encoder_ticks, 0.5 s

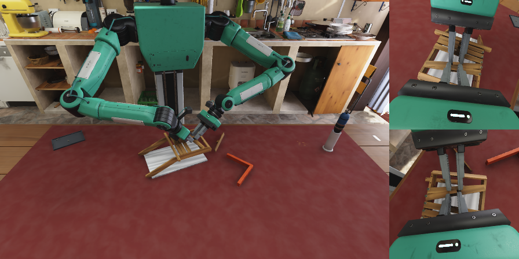R joints 53 31 -76 100 -92 67 -58, 472 2 96, -27 53 -80, 89 45 0, 16. L joints 55 47 -95 119 -141 24 18, 463 34 100, 28 -75 -60, -94 -35 0, 16. Torso joints 692. Base. Camera 1194 -165 700, -77 21 -60, 25 97 1
2650,2398,1181,3182,1001,2810,1387,16,2677,2588,969,3397,440,2321,2257,16,692,0,0,2048

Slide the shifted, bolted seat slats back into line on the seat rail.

2653,2406,1184,3182,1003,2814,1383,0,2678,2587,965,3394,444,2328,2258,0,692,0,0,2048
